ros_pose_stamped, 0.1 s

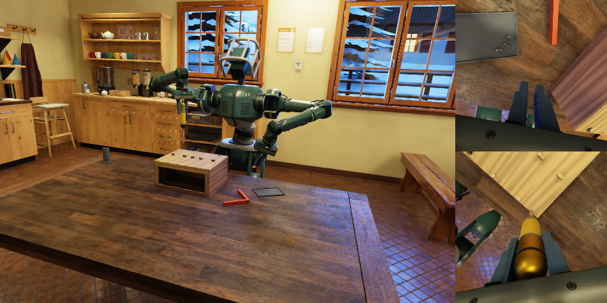R 319 -249 1131, 0 4 -100, 80 -59 -2, 31. L 393 218 918, -6 -36 -93, 33 -89 32, 10. Base. Camera 1799 502 1369, -92 -29 -27, -32 95 5
right_pose: {position: {x: 0.3191, y: -0.2489, z: 1.1315}, orientation: {x: -0.893, y: -0.450, z: -0.011, w: 0.016}}
right_gripper: {position: 0.0308}
left_pose: {position: {x: 0.3931, y: 0.2177, z: 0.9181}, orientation: {x: 0.970, y: 0.159, z: -0.059, w: 0.174}}
left_gripper: {position: 0.0102}
base: {forward: 0.0000, left: 0.0000, turn_left: 0.000}

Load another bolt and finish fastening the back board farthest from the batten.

right_pose: {position: {x: 0.3127, y: -0.2674, z: 1.1245}, orientation: {x: -0.893, y: -0.450, z: 0.000, w: 0.002}}
right_gripper: {position: 0.0003}
left_pose: {position: {x: 0.3931, y: 0.2216, z: 0.8935}, orientation: {x: 0.933, y: 0.332, z: -0.066, w: 0.119}}
base: {forward: -0.0001, left: -0.0002, turn_left: 0.000}
